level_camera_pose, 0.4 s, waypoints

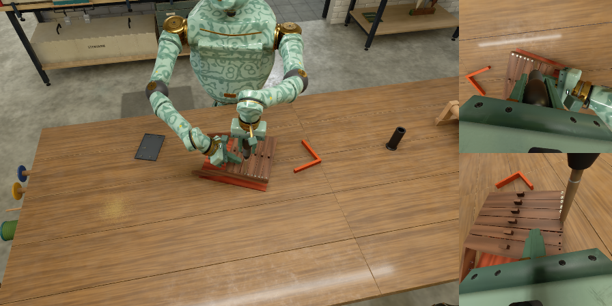R 34 977 780, 77 64 5, 7 0 -100, 0. L 62 839 724, -1 100 1, -99 -1 14, 34. Base. Camera 1068, 0 77 64, 100 0 0
R508744445577564505507500400000 L516710431499600501401499514034 B500500500

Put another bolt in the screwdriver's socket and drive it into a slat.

R508745445576565505507500400003 L515710431499600501401499514000
